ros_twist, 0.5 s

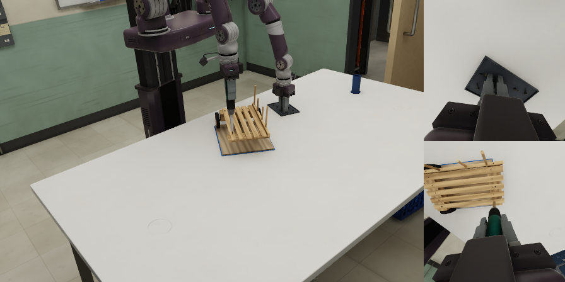R 444 -225 250, 0 0 -100, 74 -68 0, 31. L 426 216 15, 0 0 -100, -98 19 0, 10. Base. Camera 1249 -1344 794, -56 69 -47, 80 60 -8

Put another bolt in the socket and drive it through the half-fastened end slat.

right_twist: {linear: {x: 0.000, y: 0.000, z: -0.006}, angular: {x: 0.00, y: 0.00, z: 0.00}}
right_gripper: {position: 0.021}
left_twist: {linear: {x: 0.000, y: 0.000, z: 0.000}, angular: {x: 0.00, y: 0.00, z: 0.00}}
left_gripper: {position: 0.010}
cmd_vel: {linear: {x: 0.000, y: 0.000}, angular: {z: 0.000}}
